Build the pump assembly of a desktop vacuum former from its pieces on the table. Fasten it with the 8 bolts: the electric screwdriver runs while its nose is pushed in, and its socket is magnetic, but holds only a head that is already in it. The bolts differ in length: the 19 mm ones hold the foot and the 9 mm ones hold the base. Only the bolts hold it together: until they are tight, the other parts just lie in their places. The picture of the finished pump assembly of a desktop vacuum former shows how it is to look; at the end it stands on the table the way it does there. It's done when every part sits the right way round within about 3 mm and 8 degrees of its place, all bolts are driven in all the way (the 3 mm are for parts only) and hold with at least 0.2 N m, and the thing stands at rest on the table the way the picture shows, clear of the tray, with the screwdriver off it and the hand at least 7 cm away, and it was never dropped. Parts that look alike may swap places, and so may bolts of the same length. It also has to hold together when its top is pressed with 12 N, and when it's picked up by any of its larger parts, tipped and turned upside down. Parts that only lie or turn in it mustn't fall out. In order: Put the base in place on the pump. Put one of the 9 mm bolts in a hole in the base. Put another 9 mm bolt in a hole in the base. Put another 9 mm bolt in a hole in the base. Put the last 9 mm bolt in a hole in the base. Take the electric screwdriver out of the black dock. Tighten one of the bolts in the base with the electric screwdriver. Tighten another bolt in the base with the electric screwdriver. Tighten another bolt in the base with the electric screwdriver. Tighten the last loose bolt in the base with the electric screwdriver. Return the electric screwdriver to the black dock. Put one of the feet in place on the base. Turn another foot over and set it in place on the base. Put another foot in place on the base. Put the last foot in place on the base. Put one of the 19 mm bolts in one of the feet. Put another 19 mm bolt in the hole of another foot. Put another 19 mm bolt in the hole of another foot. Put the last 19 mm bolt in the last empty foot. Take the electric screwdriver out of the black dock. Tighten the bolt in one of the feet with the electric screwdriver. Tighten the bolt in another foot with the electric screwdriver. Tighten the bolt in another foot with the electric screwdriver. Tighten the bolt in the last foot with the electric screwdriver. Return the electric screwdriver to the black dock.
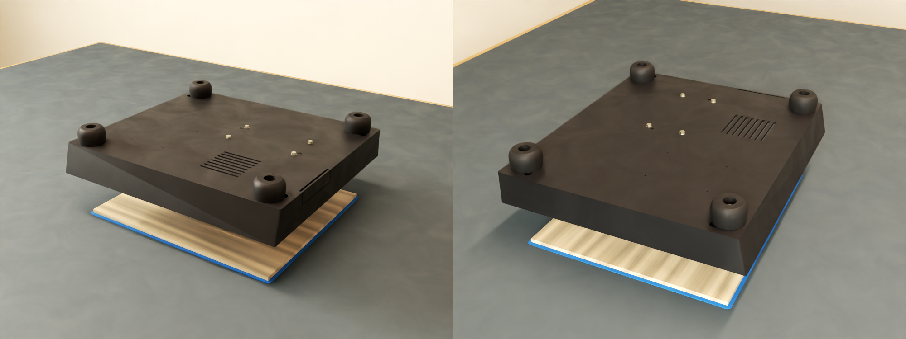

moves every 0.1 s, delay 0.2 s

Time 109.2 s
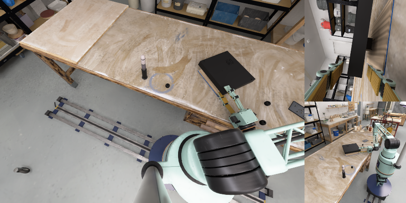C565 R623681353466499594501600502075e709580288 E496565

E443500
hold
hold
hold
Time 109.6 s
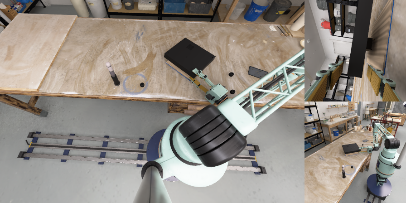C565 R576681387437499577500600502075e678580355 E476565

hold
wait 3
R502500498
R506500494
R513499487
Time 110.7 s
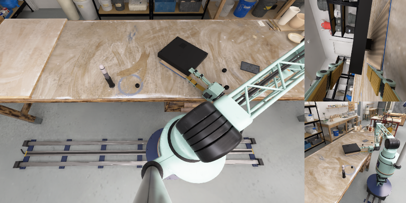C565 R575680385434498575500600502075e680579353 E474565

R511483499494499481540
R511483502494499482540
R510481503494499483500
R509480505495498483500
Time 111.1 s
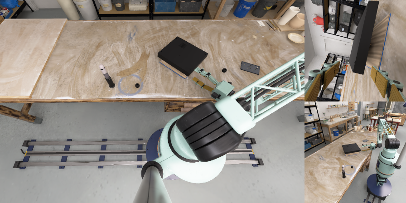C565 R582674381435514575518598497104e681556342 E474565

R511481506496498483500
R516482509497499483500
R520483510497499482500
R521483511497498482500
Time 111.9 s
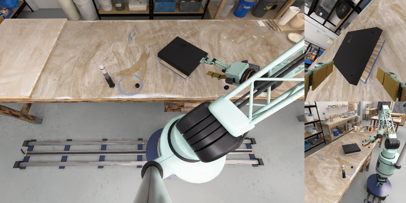C565 R595659387450552569563577488130e652498338 E474565

R518480511493502482500
R517480510492503482500
R517479509491504481500
R516479505489505481500
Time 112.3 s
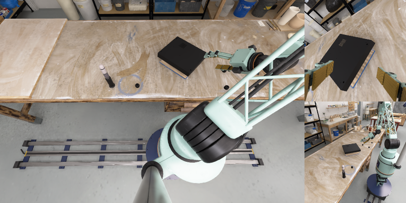C565 R604651392464568564580557484130e629476335 E474565

R515480499487508481500
R516480496486510482500
R525483503485511483500
R538487512485513484500
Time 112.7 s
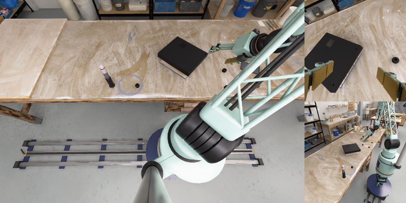C565 R611642394487582555590533472130e603458329 E474565

R546492520485513486500
R548494522485513488500
R547494521486512490500
R542493520488511494500
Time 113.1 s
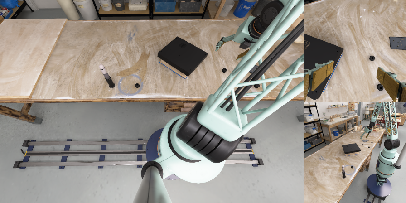C565 R624638398512592537588507453130e587451329 E474565

R539491517490510497500
R542496517490509499500
R549502520488510501500
R552505521488510503500
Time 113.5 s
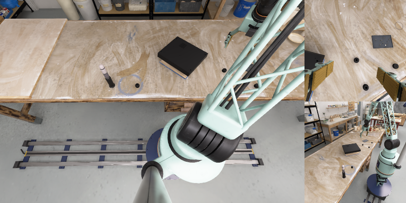C565 R641636405523596518580492441130e587455337 E474565

R550507522490508505500
R549508521493506507500
R549511522495505508500
R548515521497503509500
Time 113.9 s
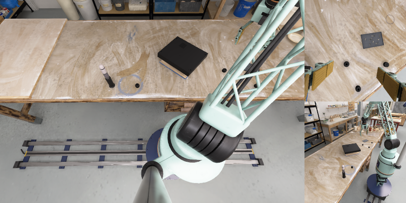C565 R661637413518598499573487433130e600467349 E474565

R543518518499502511500
R536517513501501510500
R525514509502500507500
R513508504503500504500
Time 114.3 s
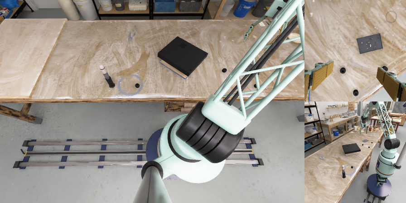C565 R680641422502600492571493430130e618484358 E474565

R505504501
hold
hold
hold
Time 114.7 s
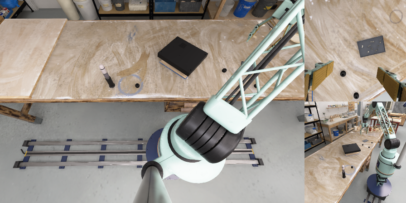C565 R687645424493600494571500429130e627491359 E474565

B499499500
B495491500
B489476500
B482462500
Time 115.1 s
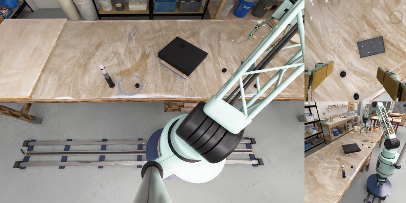C565 R687645424494600494571500429130e627491359 E474565

B477454500
R501500499 B477453500
B481459500
B487472500
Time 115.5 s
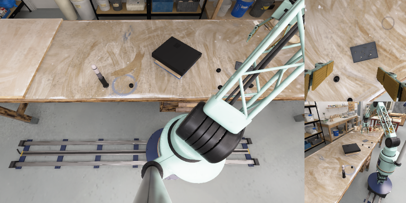C565 R687645424495600494571500429130e627491359 E474565

B494488500
hold
hold
hold
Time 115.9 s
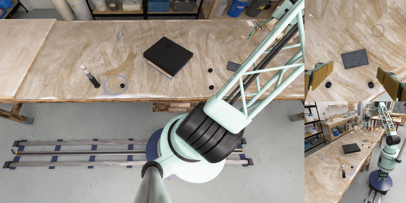C565 R687645424493600495571501429130e627491359 E474565

hold
hold
hold
hold
hold
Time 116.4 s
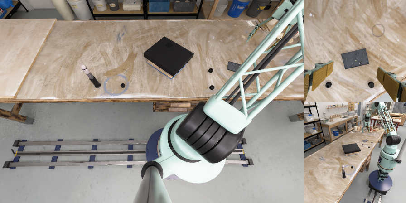C565 R687645424494600495571500429130e627491359 E474565

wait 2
R500502500
R500506500
R500513500e500513500
R500519500e499521499
R500525500e498528498
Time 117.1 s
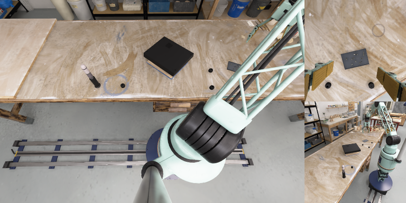C565 R687646424494600494571500429130e627491359 E474565

R500527500e498530498
R500532500e498534498
R500535500e498538498
R500535500e496541496
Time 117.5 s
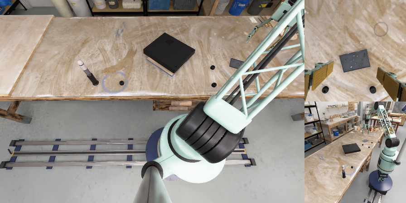C565 R687647424494600494571500429130e627491359 E474565

R500534500e495542494
R500532500e493542493
R500529500e492541491
R499524500e491538490
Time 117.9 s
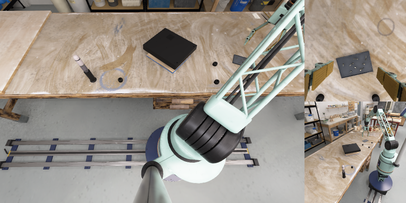C565 R687652424494600494571500429130e629493361 E474565

R500519500e490533490
R500512499e491527490
R500505499e492519491
Re493512493
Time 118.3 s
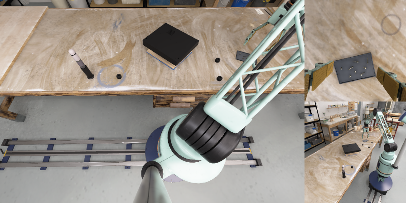C565 R687652424494600494571500429130e629493361 E474565

hold
hold
hold
hold
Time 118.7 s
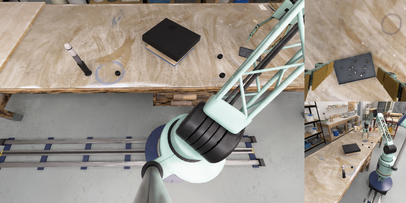C565 R687644424494600495571500429130e627490358 E474565

hold
hold
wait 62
R500497500
R500490501
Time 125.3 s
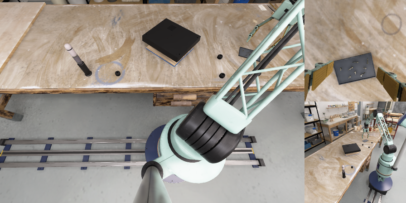C565 R687645424494600494571500429130e627491359 E474565

R498486500500496500460
R495490497500487499460
R493496495501478498460
R494499496501470497460
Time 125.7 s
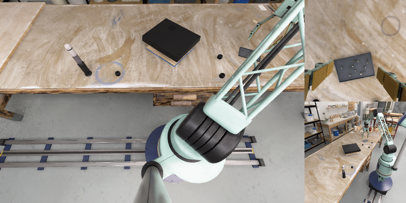C565 R686641424495600494574500432127e626489358 E474565

R496501497501466497460
R497503498500465497460
R497501498499465497460
R496501497499464497460
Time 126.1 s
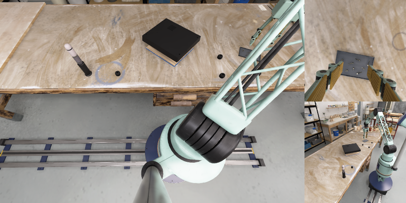C565 R684641422501600495596498471068e622485356 E474565

R496502497499464497468
R495504496499465497500
R495504497498465497500
R496504496497465497500
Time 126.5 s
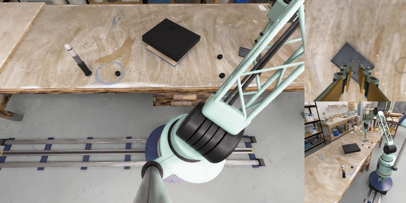C565 R682642421508600496597493523014e618482356 E474565

R495503497497465497500
R495504498497465497500
R495504497497465497500
R496505497497465497500
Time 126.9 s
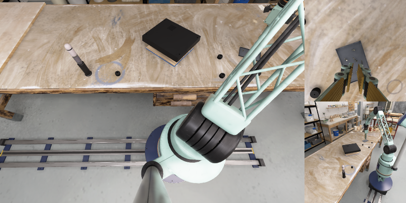C565 R680644420514599498572491569015e615479355 E474565

R496504497496465497500
R496503497496465497500
R496503498496466497500
R497503497496468496500
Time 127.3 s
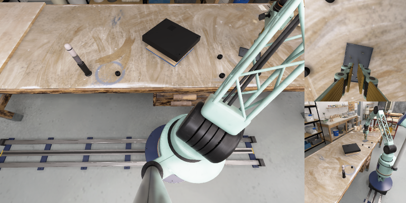C565 R678646419518598501528493596015e612477354 E474565

R497505498496472497500
R495509496497480498500
R495513497499488499500
R496516498
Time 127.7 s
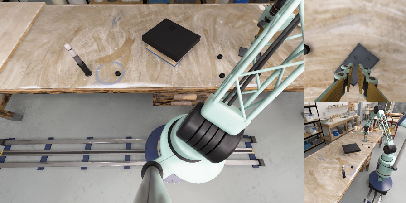C565 R677647418522598505484499599015e611476354 E474565

R499513499
R500507500
hold
hold
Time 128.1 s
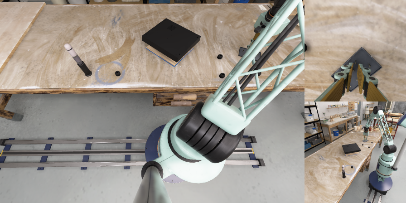C565 R676653417522597506477499597015e612478355 E474565

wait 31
R500501500
R501504500
R502507500
R502509500
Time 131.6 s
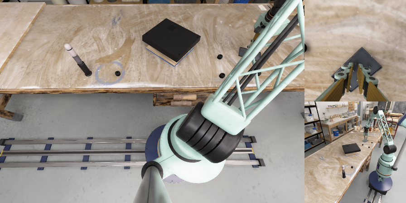C565 R676653417522597506477499597015e612478355 E474565

R502508500
R502505500
R501502500
hold
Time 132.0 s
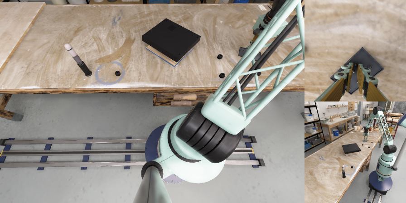C565 R676656417522597506477499597015e614480357 E474565

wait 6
R501502500500500500493
hold
hold
R500502500500500499497
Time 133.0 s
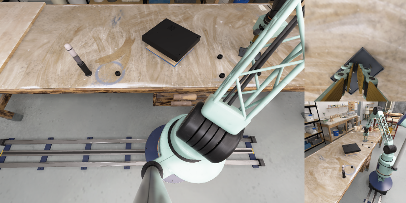C565 R677656417521598506477499597010e614480357 E474565

hold
hold
hold
hold
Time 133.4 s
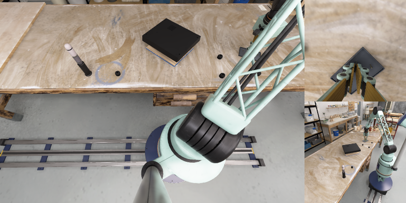C565 R677657417522597506477500597006e614480357 E474565

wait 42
R500501500
R500495500
R498486500500501501500
R492476501499506502500
R486470502498514504500
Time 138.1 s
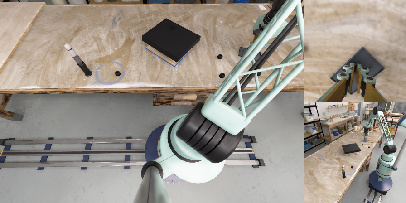C565 R677656417522597505477500597006e613480356 E474565

R481467503497523508500
R477465504496530512500
R472464506495533515500
R466462506494533517500
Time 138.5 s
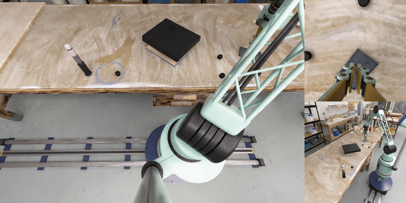C565 R672644417517599500496500600006e609474354 E474565

R460464506493532519500
R455467507494530521500
R452472506494529522500
R450476505494528522500
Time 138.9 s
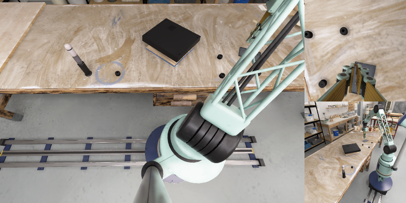C565 R658629420494599491541511591006e607473353 E474565

R452484505493528523500
R455488505493529523500
R457491505492530524500
R455491505491530524500
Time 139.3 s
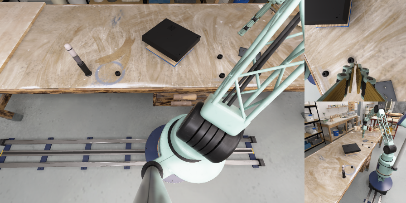C565 R638619422464593492568532566006e609473352 E474565

R453494506490530523500
R450497505488529522500
R450499506486529522500
R451499506485528522500
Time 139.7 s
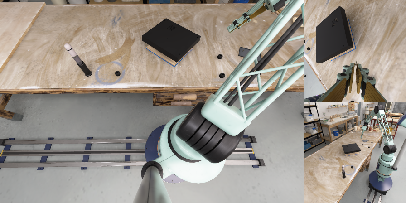C565 R620616424438578502575559529006e613476352 E474565

R453500506484527522500
R455500507482526521500
R458501508481525521500
R460500506480523521500
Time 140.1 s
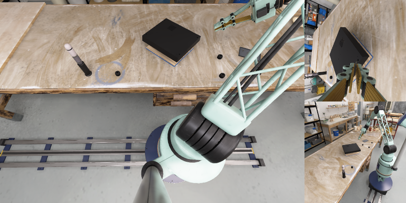C565 R599615427422560516558580485006e614477353 E474565

R463501506479522522500
R464502506479521522500
R463504506479519522500
R460504505478517521500
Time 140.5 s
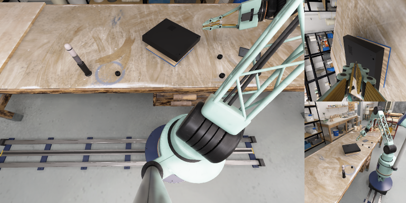C565 R583616430415543529523581447006e614480356 E474565

R453506505478514521500
R445508505478511521500
R447511507477511522500
R453511506476511523500
